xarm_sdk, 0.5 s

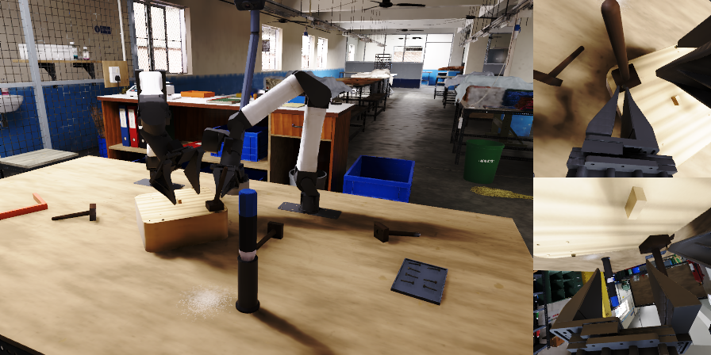R 397 65 887, 14 72 -68, -96 28 9, 74. L 312 117 872, 66 16 -73, 27 -96 4, 11. Camera 1135 604 1220, -88 -37 -30, -39 92 2
right.set_servo_cartesian([396.5, 64.7, 886.5, 172.5, 46.6, -111.5])
right.set_gripper_position(843)
left.set_servo_cartesian([311.5, 116.7, 872.1, 177.2, -42.9, 17.4])
left.set_gripper_position(121)

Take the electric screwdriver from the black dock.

right.set_servo_cartesian([396.6, 64.6, 886.4, 172.4, 46.6, -111.5])
left.set_servo_cartesian([280.9, 116.7, 900.3, 174.1, -45.3, 20.7])
left.set_gripper_position(458)
